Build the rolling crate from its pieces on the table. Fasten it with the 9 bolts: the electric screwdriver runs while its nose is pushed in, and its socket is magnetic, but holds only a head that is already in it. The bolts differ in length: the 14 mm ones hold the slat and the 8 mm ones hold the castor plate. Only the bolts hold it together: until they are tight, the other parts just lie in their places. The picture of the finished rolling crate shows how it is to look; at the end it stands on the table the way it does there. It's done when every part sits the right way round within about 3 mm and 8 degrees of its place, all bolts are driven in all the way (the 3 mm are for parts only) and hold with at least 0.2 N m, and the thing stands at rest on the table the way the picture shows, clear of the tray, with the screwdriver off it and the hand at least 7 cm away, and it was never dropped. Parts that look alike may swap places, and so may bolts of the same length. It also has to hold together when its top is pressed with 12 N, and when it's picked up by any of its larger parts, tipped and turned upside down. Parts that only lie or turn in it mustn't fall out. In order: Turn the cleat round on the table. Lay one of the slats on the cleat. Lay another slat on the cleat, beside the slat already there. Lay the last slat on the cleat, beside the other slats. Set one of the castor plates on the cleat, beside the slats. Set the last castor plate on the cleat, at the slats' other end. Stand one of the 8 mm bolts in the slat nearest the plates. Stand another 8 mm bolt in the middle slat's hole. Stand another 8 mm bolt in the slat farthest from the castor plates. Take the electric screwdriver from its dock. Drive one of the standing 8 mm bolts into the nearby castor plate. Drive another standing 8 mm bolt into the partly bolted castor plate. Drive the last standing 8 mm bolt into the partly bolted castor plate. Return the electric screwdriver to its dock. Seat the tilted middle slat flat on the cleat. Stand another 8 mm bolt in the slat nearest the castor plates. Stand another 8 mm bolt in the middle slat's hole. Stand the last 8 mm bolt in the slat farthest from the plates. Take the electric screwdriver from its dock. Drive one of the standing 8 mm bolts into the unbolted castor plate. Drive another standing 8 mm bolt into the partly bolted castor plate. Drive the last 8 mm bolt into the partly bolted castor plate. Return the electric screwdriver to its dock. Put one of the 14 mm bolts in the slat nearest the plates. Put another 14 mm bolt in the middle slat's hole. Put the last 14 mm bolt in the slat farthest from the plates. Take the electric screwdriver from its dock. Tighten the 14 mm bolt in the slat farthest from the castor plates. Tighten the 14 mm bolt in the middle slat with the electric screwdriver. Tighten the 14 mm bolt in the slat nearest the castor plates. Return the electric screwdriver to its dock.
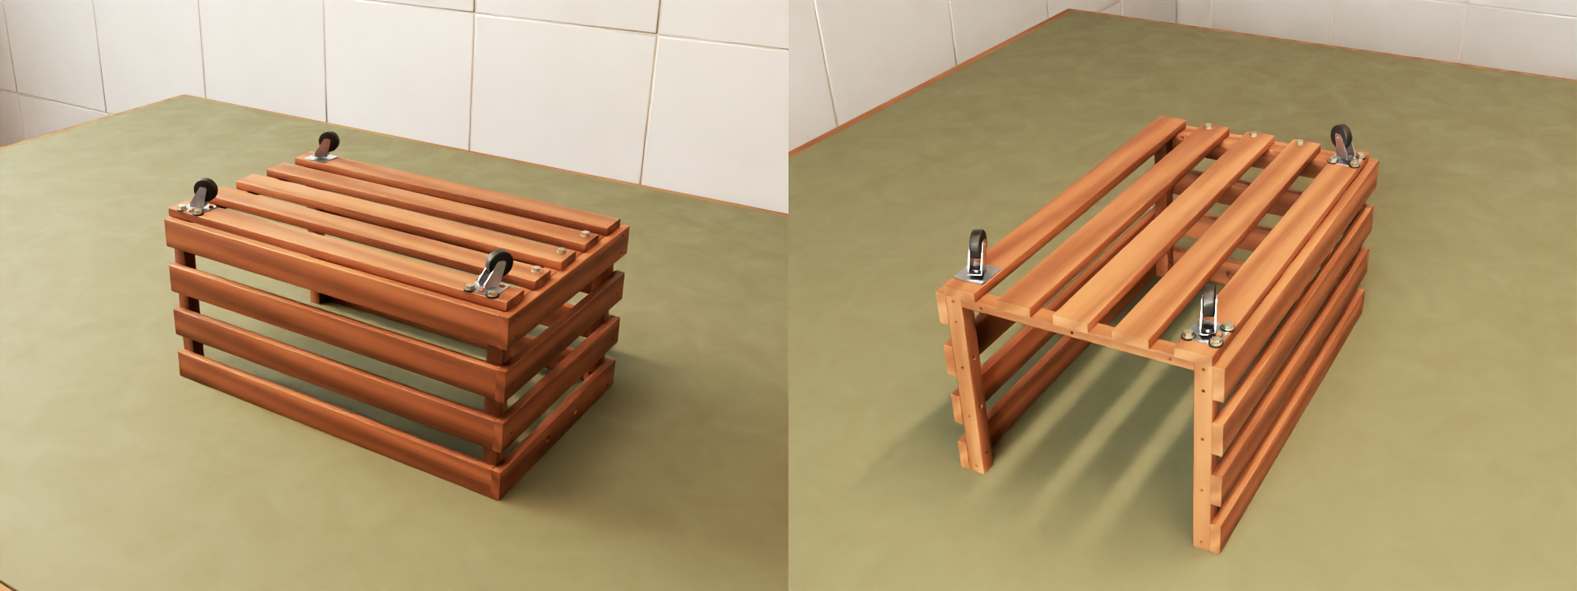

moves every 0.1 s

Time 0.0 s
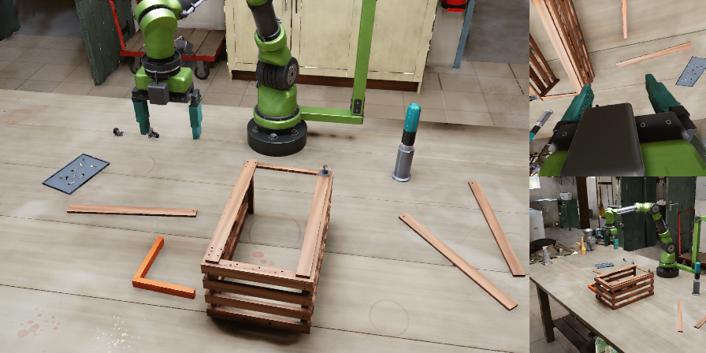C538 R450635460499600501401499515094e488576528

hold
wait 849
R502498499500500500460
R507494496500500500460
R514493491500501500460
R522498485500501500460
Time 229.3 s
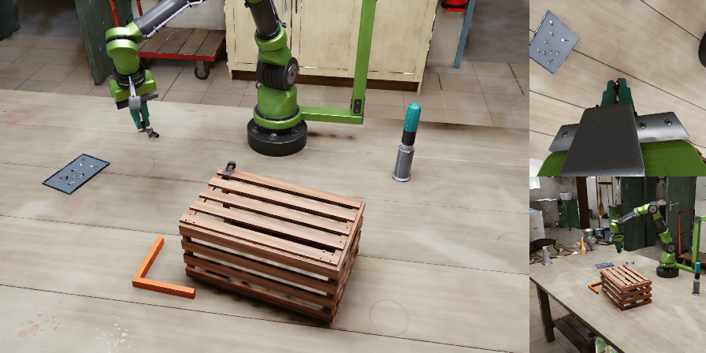C538 R422661510499598522589491544009e488575531

R530488459496484500500
R530489459496484501500
R531489458496484501500
R532489458496483501500
R532489459496483501500
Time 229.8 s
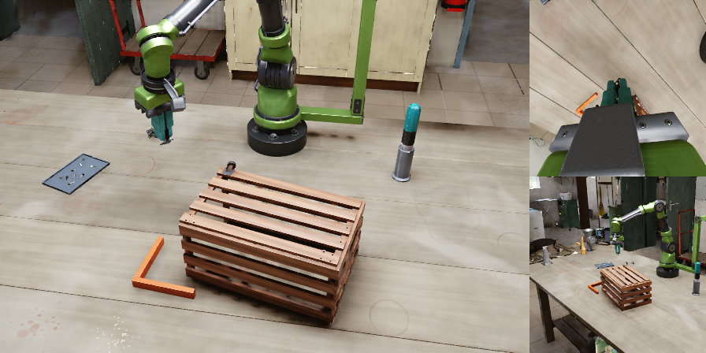C538 R441653485491599511569498573009e495573534

R532490459497484502500
R533491459497484502500
R534492460497484502500
R535493461497484503500
R535494461498484504500
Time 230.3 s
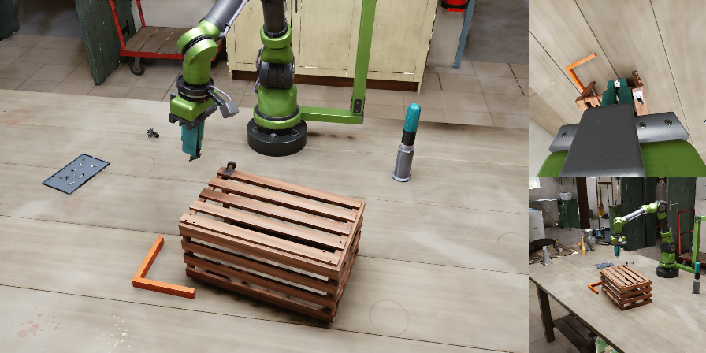C538 R460648463484599502543505590009e499573531

R535495461498484504500
R537495461498483503500
R537493462498483504500
R537494463498483504500
R538497463499483505500
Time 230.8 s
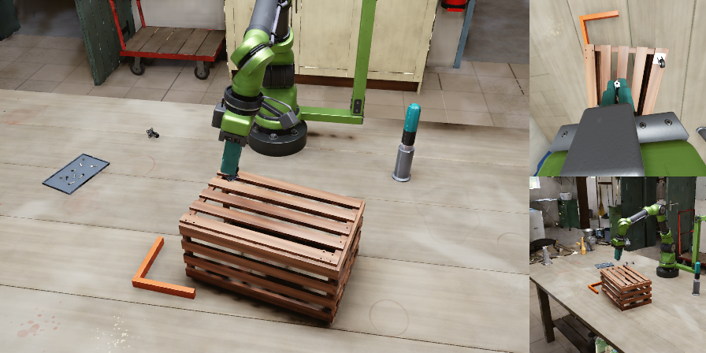C538 R481645441478597493511510599009e503577522

R538498463499483505500
R537497463499483505500e509514476
R537498464499483506500
R536501466499483507500
R535503468500483507500
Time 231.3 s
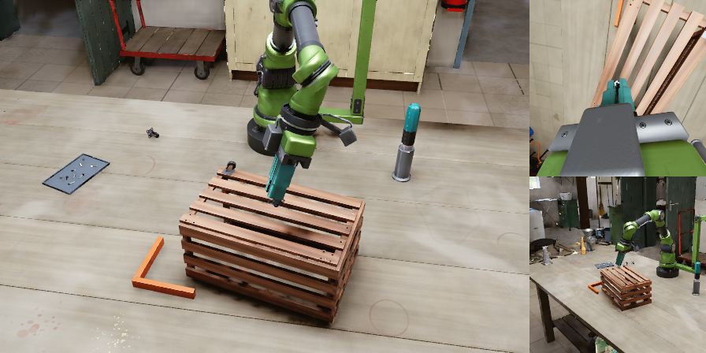C538 R502644421470594483477510597009e511585508

R532504470500483507500
R530505473500483507500
R529507477500484507500
R524509480500485507500
R518511483501486507500
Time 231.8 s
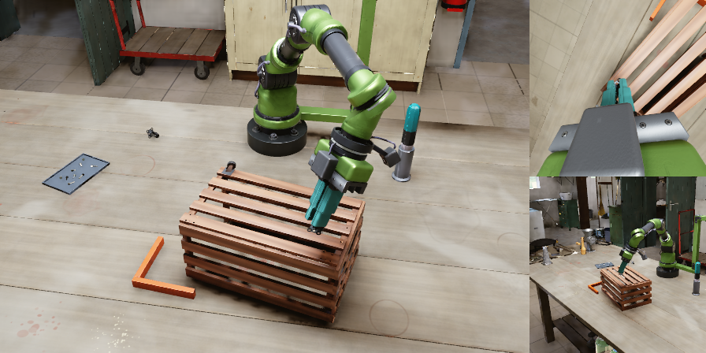C538 R517647409465590475450504587009e520596498

R513516488501490505500
R508520492500495503500
R504518496
R501512499500499500500
R500505500
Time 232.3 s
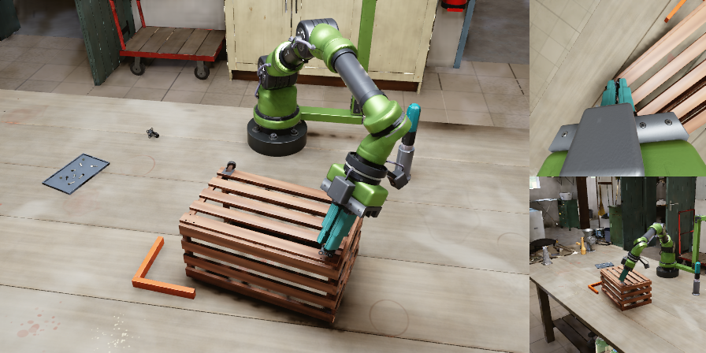C538 R523656404462588471439500579009e522601495

R500501500
hold
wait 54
R500502500
R501504501
R501504502
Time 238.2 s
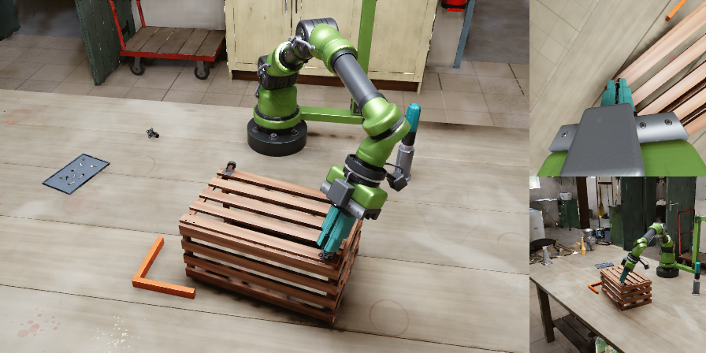C538 R523657404462588471439500579009e522601495

R501502501
R500502500
R500503500
R500503500
R500502500
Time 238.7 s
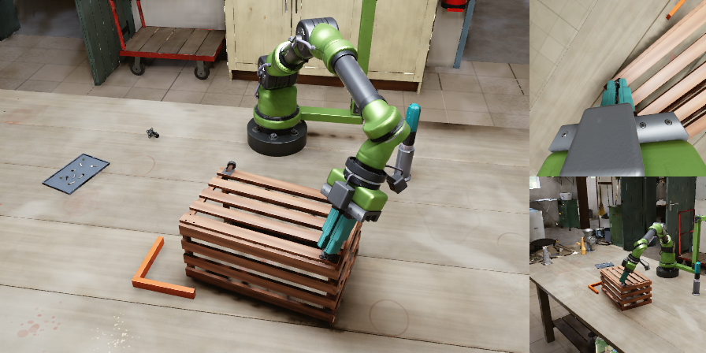C538 R523659404462588471439500579009e522601495

R500502500
R500502500
hold
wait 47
R499501500500500500508
hold
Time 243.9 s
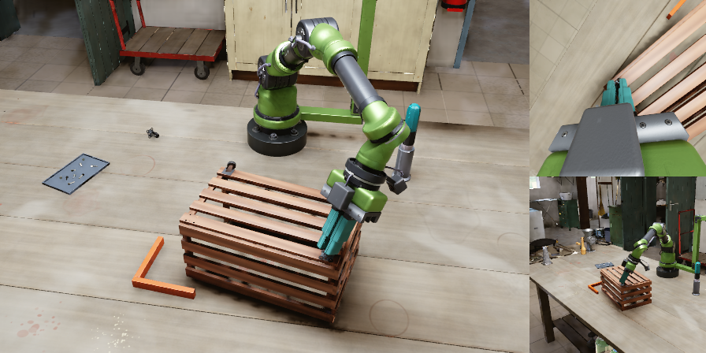C538 R523659404463588471439500579009e522601495

hold
hold
hold
hold
R500499499
hold
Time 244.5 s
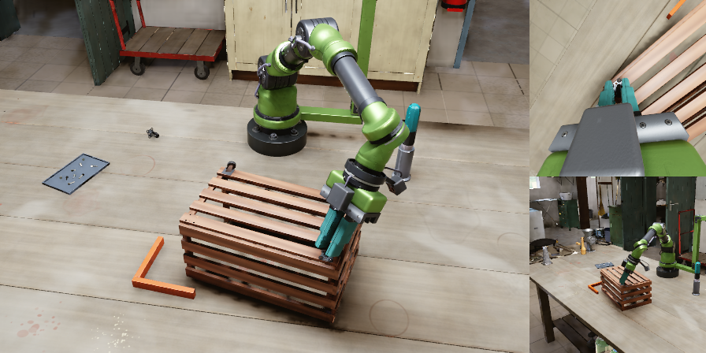C538 R523660404462588471439500579017e522601495

hold
hold
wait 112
R501497501
R502493502
R503489502
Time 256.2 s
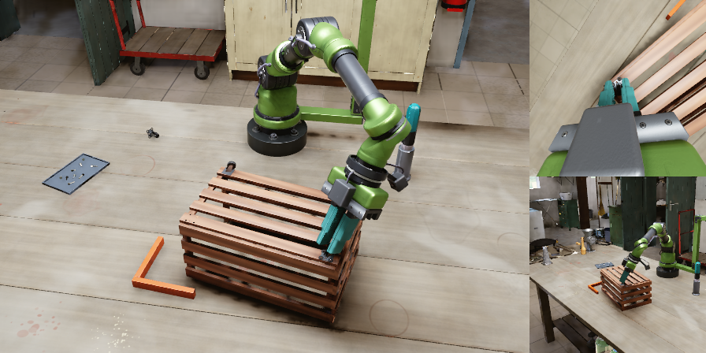C538 R523658404462588471439500579017e523600495

R503487502
R500484502
R495479503500501499523
R487476508499504497500
R479475513498507495500
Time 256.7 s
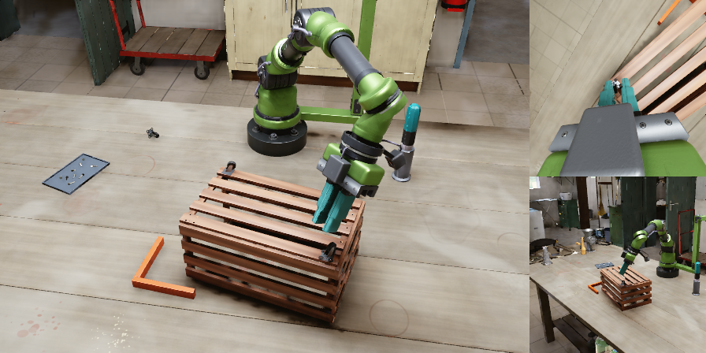C538 R520646407464589472442503582017e521597498

R470479520499508493500
R464484525499508493500
R461489528499508494500
R460493530499508494500
R460496531499508494500
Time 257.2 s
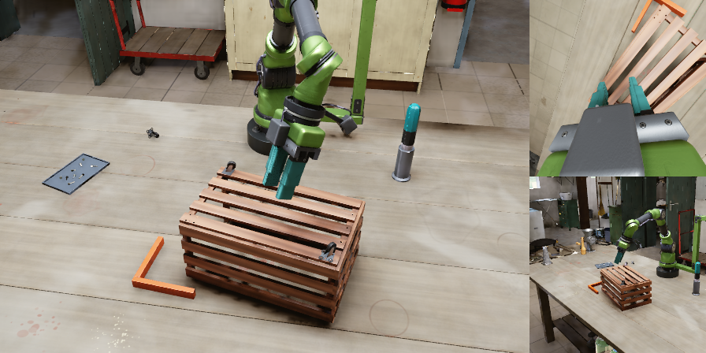C538 R499640422471592474456511589040e509582512

R460497531499508494500
R461500533500508494500
R462502536500507495500
R463503538500507495500
R465503538500507495500
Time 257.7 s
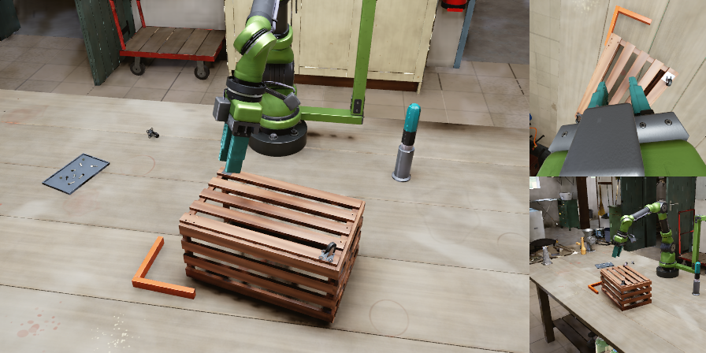C538 R477640441478595477471516594040e502574529

R467505538500507495500
R469506538500507495500
R469506538501507495500
R470506539501507495500
R470508540501507495500
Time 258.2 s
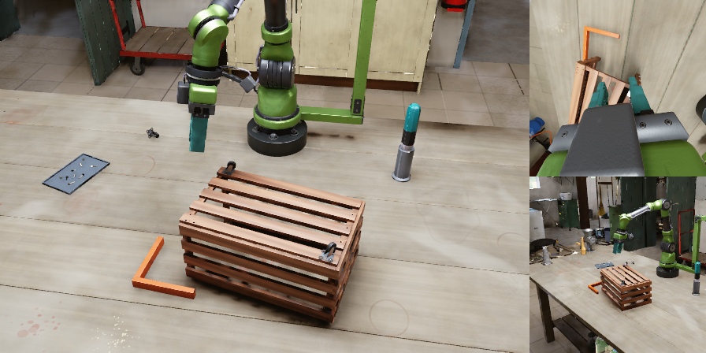C538 R460644463485597480485518597040e500571543

R470510540501507495500
R472510541501508496500
R473510541500508496500
R474511542501507495500
R475512543501507495500
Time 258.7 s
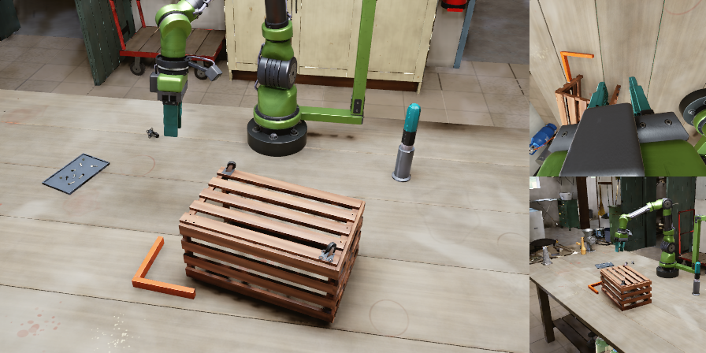C538 R444650486491598483501517598040e499570550

R476513544501507496500
R476514544501507496500
R478515543501508495500
R479517544502508495500
R481518544502507495500
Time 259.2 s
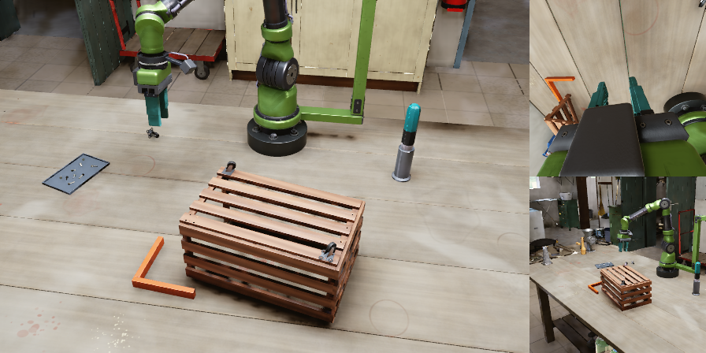C538 R431658510498599485516515598040e497570550

R483518543502508495500
R484520543502508495500
R485522544502508496500
R486524544502509496500
R488526543502509495500
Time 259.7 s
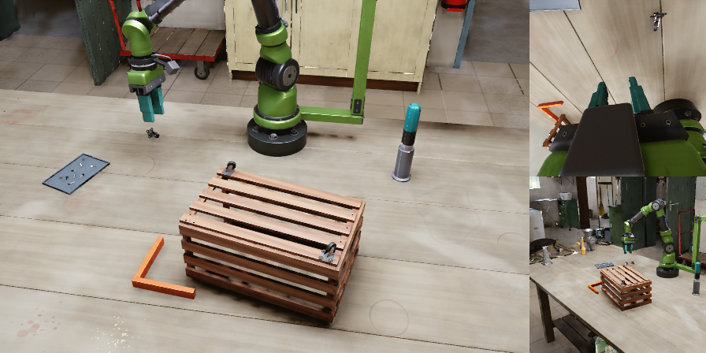C538 R423671535506599488533509594040e487572544

R490527542502509495500
R491529541503509495500
R493530536503509495500
R495529530503508495500
R496527521503506497500
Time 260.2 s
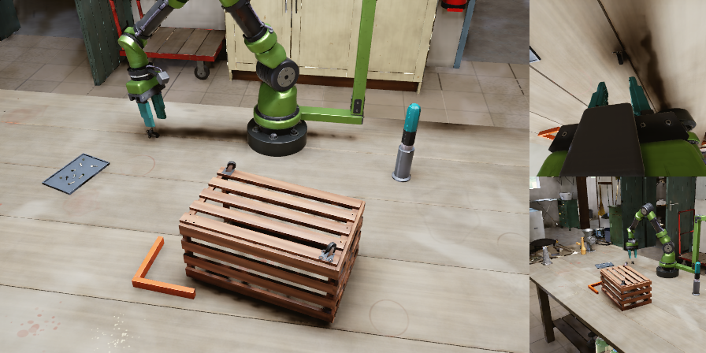C538 R419687554515598491549501587040e468580538

R498525512502504498500
R499519505501502499500
R499512502
hold
R500501500
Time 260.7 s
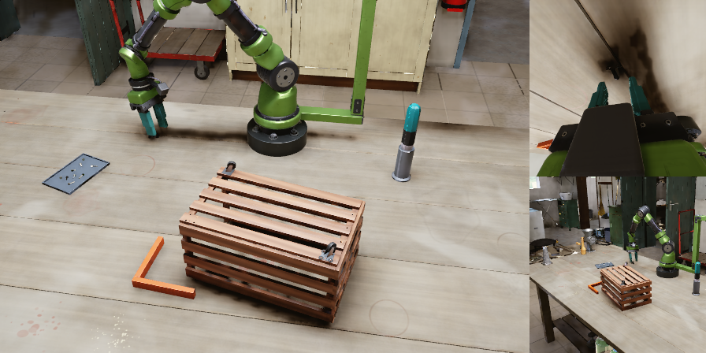C538 R418694556516598492551499586040e461585536

hold
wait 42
R500501500
R500504500
R500507500
R499509500e493506495
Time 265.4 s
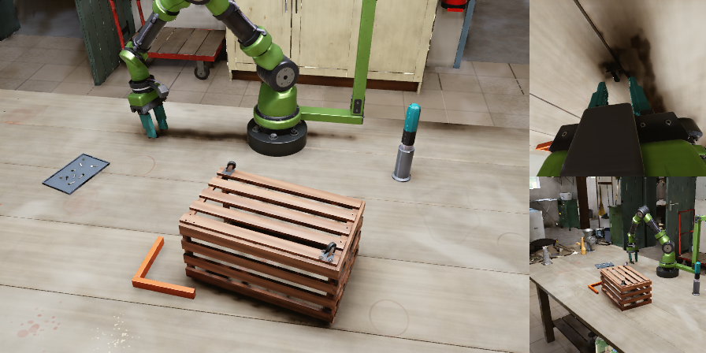C538 R418696556516598492551499586040e460585536

R499510500500501500500
R500509501
R501507501
R500505500
hold
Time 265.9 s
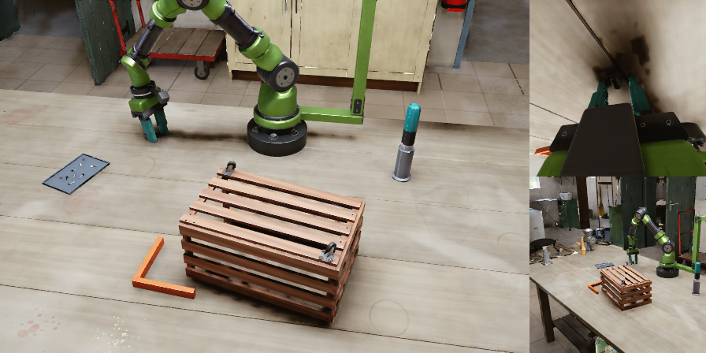C538 R418700556516598491552499586040e457588535

R500501500
R500500500500500500494
hold
R500500500
hold
R500500500500500500494
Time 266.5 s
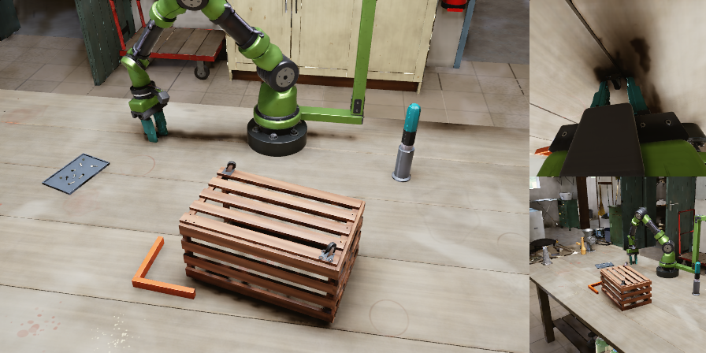C538 R418701556516598491552499586028e457588535

hold
R500500500500500500494
hold
R500500500500500500494
hold
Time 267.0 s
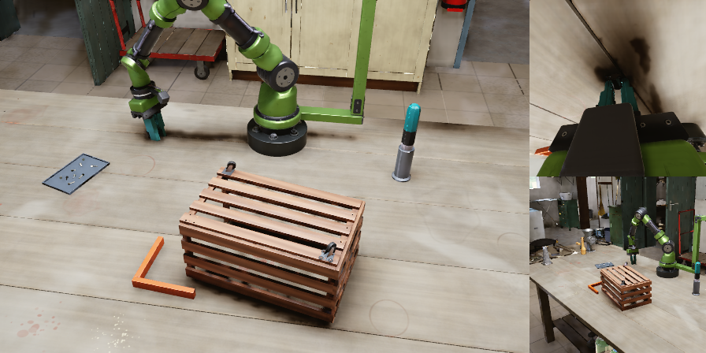C538 R418701556516598491552499586016e457588535

R500500500500500500494
hold
R500500500500500500497
hold
R500500500500500500497
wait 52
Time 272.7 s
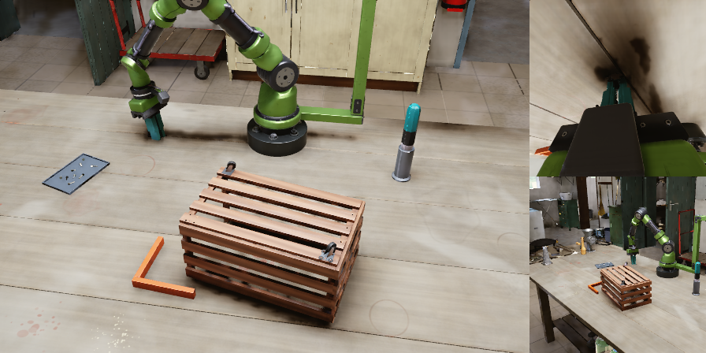C538 R418701556516598491552499586008e457588535

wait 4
R500499500
R500495500
R499489499
R500482497499500499500
R502476494499499496500
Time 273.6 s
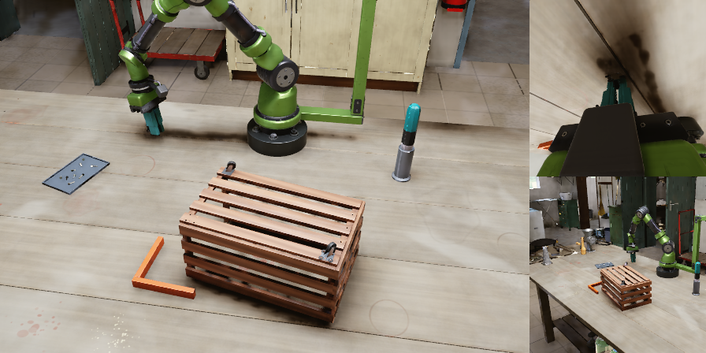C538 R418694556517598491552499586008e459586535

R503469487498498493500
R505466477496498490500
R506466466495498487500
R506469458494497485500
R508473454494497485500
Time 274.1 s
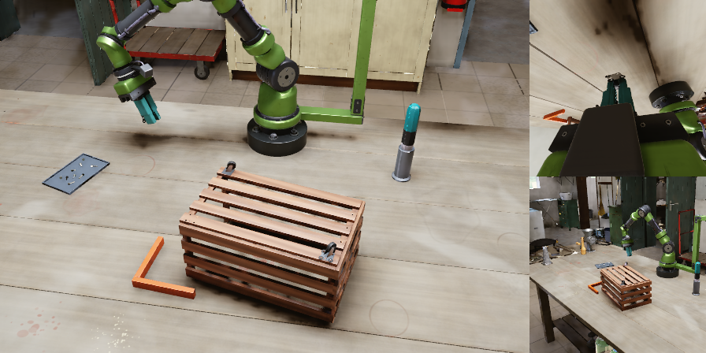C538 R421676539538591485547495588009e464583534

R510476452494497486500
R511479450494498487500
R511481450494498487500
R512482450494498487500
R513484450494498487500
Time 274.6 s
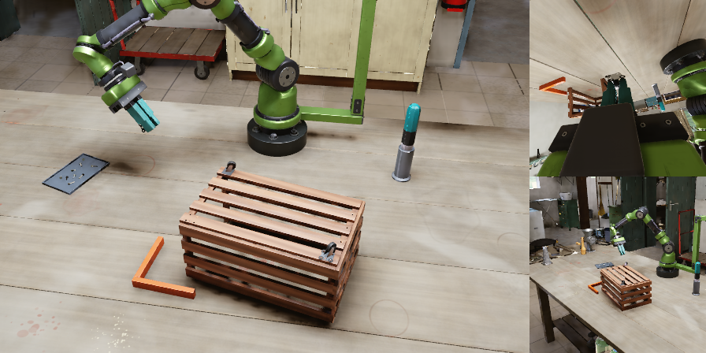C538 R428665512560577479542492591009e463586529

R516485450493498487500
R518486451493498488500
R518486451494499488500
R518487451494499488500
R520488452494499488500
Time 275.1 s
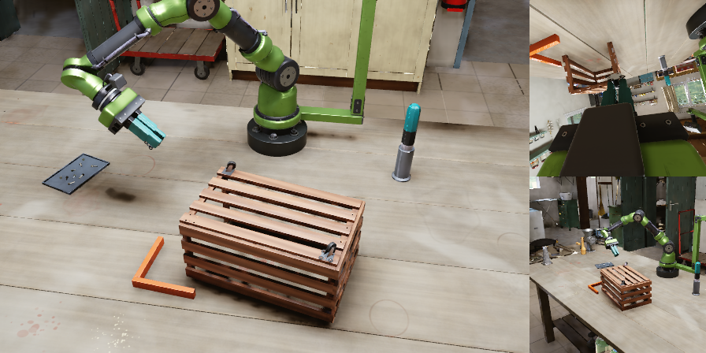C538 R438657484577558474537493593009e461590523

R522489453494499488500
R524490452493499488500
R525491453493499488500
R526491454493499487500
R527492455493499487500e503515478
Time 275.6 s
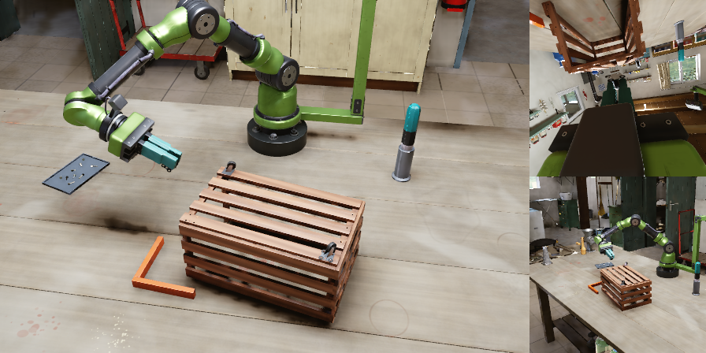C538 R453652458589534470533495594009e460597514

R529494456493499487500
R529496460493500487500
R526498466493500487500
R520502473493500488500
R513509483495501492500
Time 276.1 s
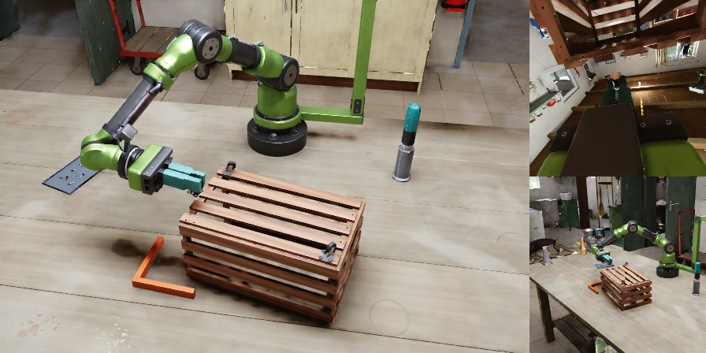C538 R467651440595508469531499595009e462606503

R507512491497501496500
R502510496499500498500
R500507499
hold
hold
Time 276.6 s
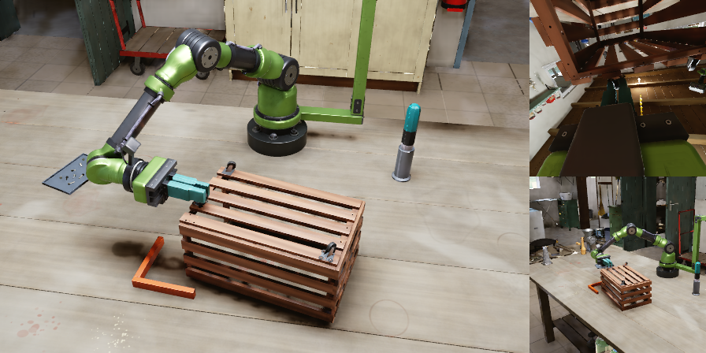C538 R468655438595505469531500595009e461610501

hold
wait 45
R499501500
R498502499
R498503499
hold
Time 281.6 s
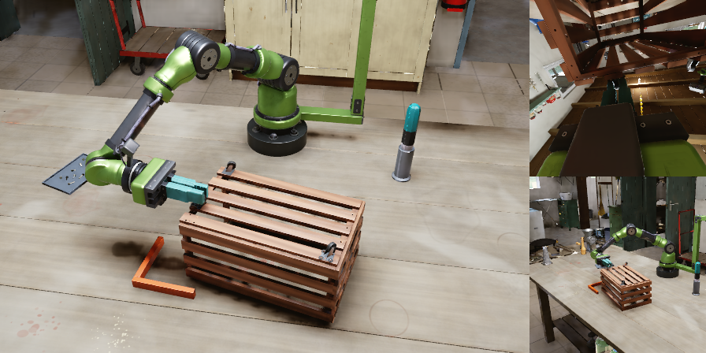C538 R467656438595505469531500595009e461611500

R500502500
R500502500
R500502500
R500502500
hold
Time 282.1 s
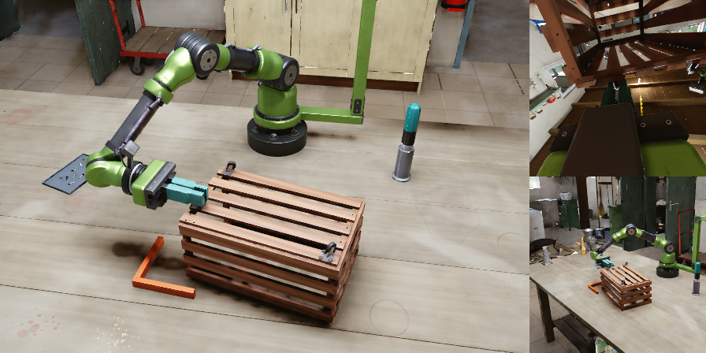C538 R467657438595505469531500595009e460611500

R500502500
hold
R500500500
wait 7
R500500501500500500516
hold
R500500500
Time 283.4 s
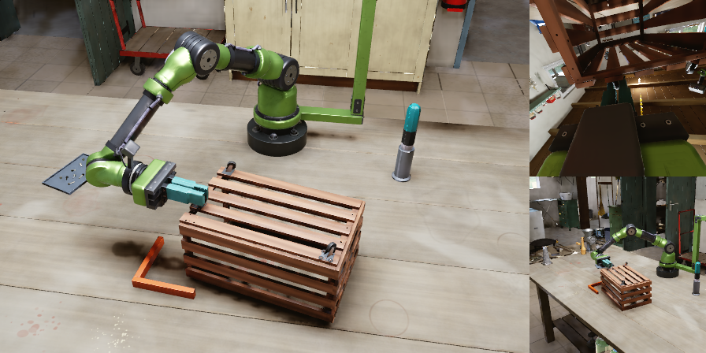C538 R467657438595505469531500595009e460611500

hold
hold
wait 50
R500499500
R496497502
R491495504
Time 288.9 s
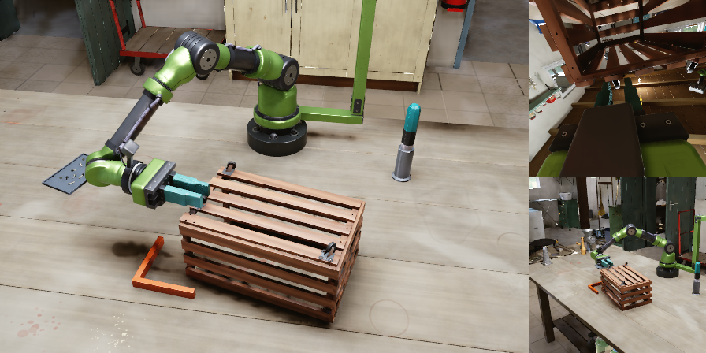C538 R467656438595505469531500595025e460611501

R487491504
R487488504500500501500e490498511
R492491502502500505500
R498495500503500509495
R503497499505500514500
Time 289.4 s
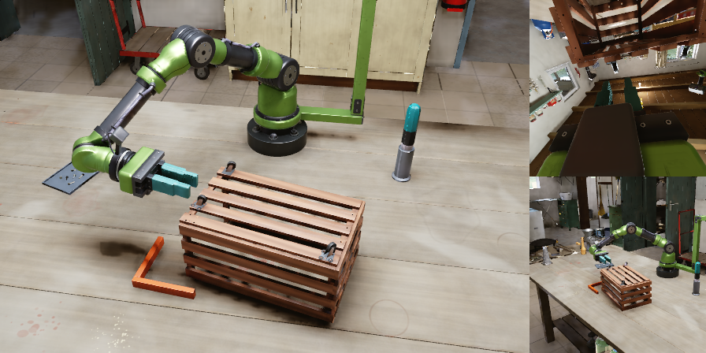C538 R462652439594513469531500595025e458608504

R504499499506500519500
R504500499507500522505
R503501500509500524500
R502501500509500525500
R502501499509500525500
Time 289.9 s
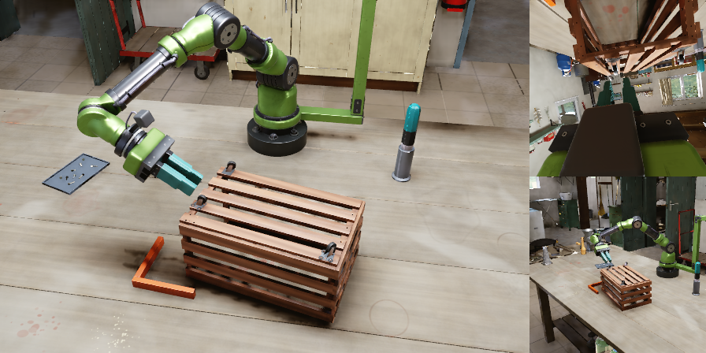C538 R463652439579555474531500595020e473597503

R503502499509500525500
R503502499509500525500
R502501500509500525500
R501501500508500525500
R501501500508500525500
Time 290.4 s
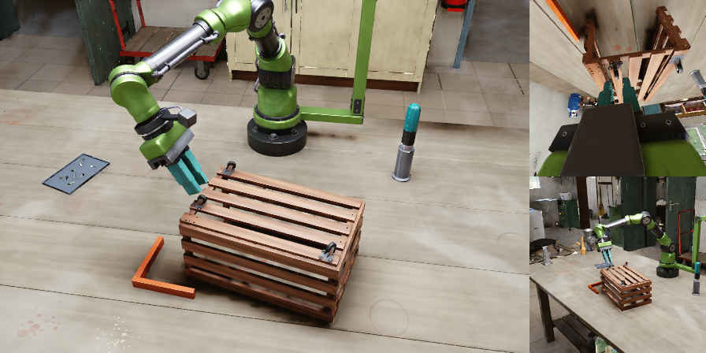C538 R464653439543589485531500595020e490589505

R501501500509500525500
R500500501509500525500
R500500501509499525500
R500500500509499525500
R500500500509500525500
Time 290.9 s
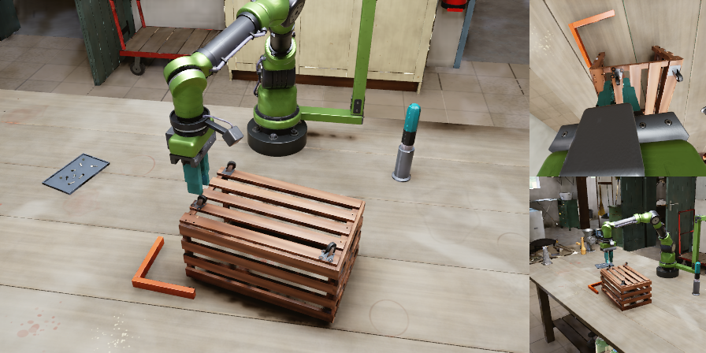C538 R464653439496600501530500595020e506587505

R500500501508500523500
R500500501508500521500
R499501500507500518500
R499501500505500514500
R499501500503500509500
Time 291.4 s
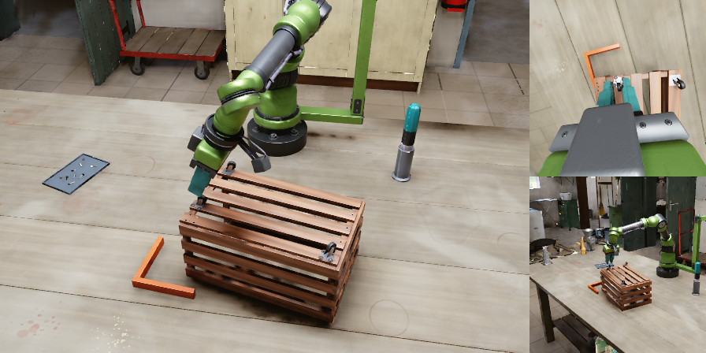C538 R464653439460591513530500595020e519591502

R499501500502500506500
R500501500
hold
hold
hold
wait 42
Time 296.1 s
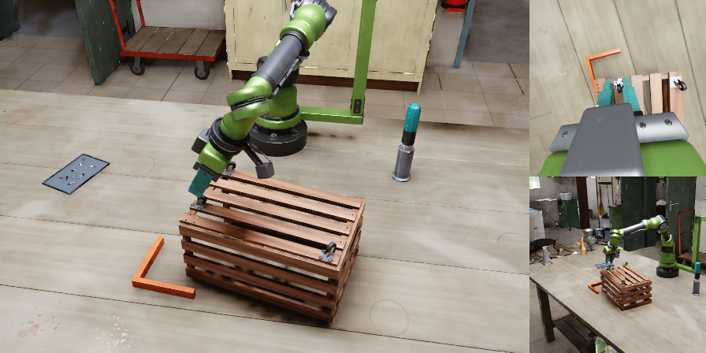C538 R464653439455588514530500595020e521593502

R500503500
R500506500
R500508500e504504497
R500509500
R499509500
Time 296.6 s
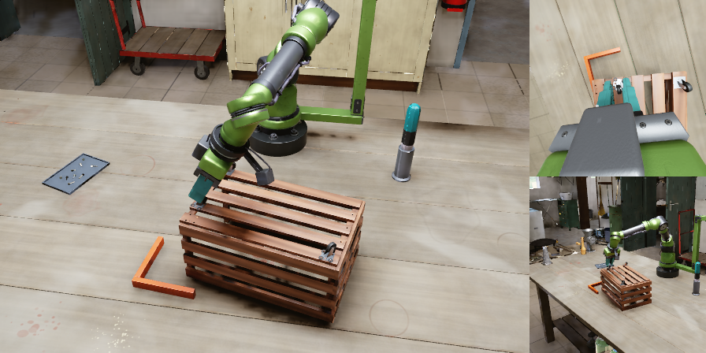C538 R464657439455588514530500595020e522594501

R499508501
R498505501
R499503500
R499502500
hold
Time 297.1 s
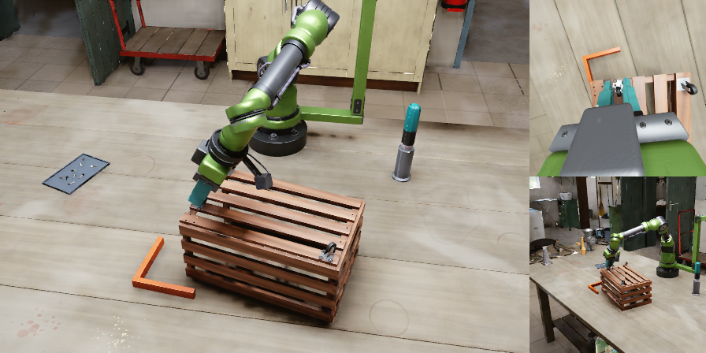C538 R463659439455588514530500595020e522594500

hold
R500500500500500500494
hold
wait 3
R500500500500500500496
hold
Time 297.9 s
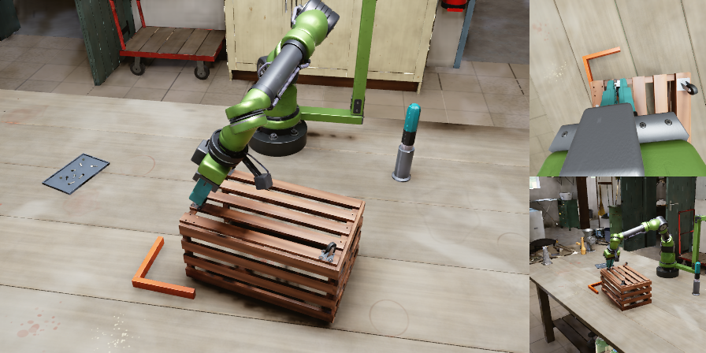C538 R463659439455588514530500595009e522594500

R500500500500500500497
hold
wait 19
R500499500
R500496500
R500493499
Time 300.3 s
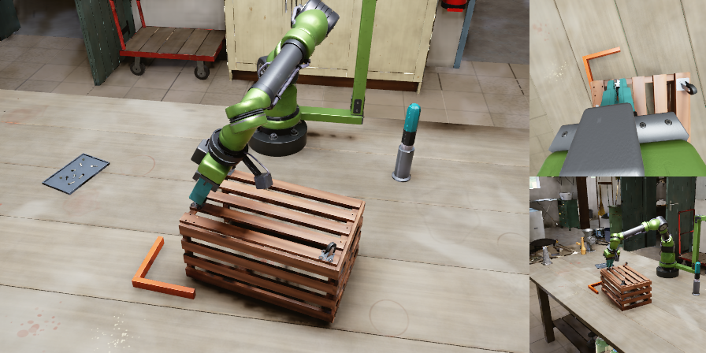C538 R463659439455588514530500595009e522594500

R499490497500498500500
R498489494500494500500
R497490490500491500500
R496492486500489500500
R496496484500488500500
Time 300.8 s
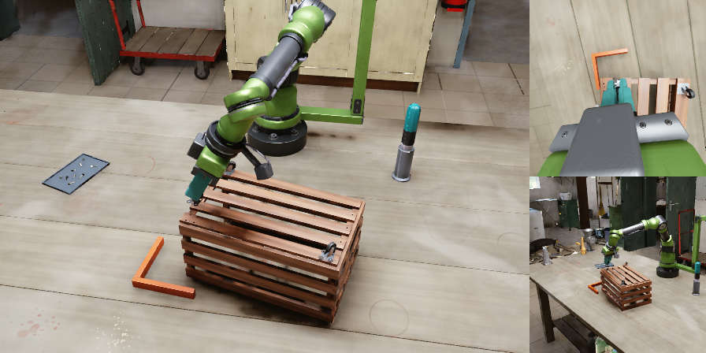C538 R462653435454588509518500598009e520593501

R496499484500488500500
R496504488500490500500
R498509493500494500500
R499509497500497500500
R500507499
